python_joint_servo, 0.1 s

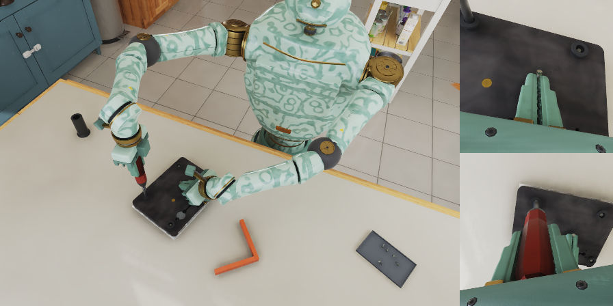R joints 115 41 -95 70 -122 117 69, 624 -312 954, 0 0 -100, -98 -18 0, 30. L joints 86 -11 -89 43 -75 60 -84, 544 -220 806, -17 -76 -63, -98 21 0, 2. Torso joints 211. Base. Camera 1017 98 1671, -59 -21 -78, -39 92 4
right.servo_j([2.012, 0.712, -1.663, 1.214, -2.129, 2.038, 1.210])
right.gripper.move(0.030)
left.servo_j([1.502, -0.197, -1.548, 0.743, -1.313, 1.052, -1.471])
left.gripper.move(0.002)
torso.move(0.211)
base.move(0.000, 0.000, 0.000)

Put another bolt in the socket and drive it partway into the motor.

right.servo_j([2.053, 0.704, -1.670, 1.206, -2.125, 2.077, 1.191])
right.gripper.move(0.020)
left.servo_j([1.501, -0.196, -1.551, 0.744, -1.317, 1.047, -1.468])
left.gripper.move(0.004)
